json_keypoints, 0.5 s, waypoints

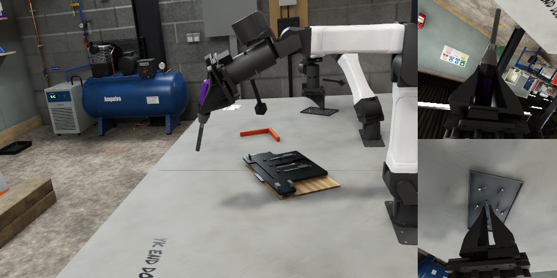R 221 -675 27, 1 0 -100, 12 99 0, 9. L 519 335 308, 90 18 -39, -29 92 -26, 31. Camera 276 1222 540, 25 -91 -32, -97 -23 -10
{"right": {"points": [220.8, -674.9, 147.3, 219.7, -689.2, 27.3, 223.3, -660.3, 27.4]}, "left": {"points": [410.2, 314.2, 355.2, 511.1, 359.0, 301.7, 526.1, 311.8, 315.0]}}

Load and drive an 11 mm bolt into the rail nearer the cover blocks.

{"right": {"points": [220.6, -675.0, 147.3, 219.4, -689.4, 27.3, 223.1, -660.4, 27.3]}, "left": {"points": [391.4, 178.5, 371.2, 505.2, 177.6, 328.0, 503.1, 139.2, 342.9]}}
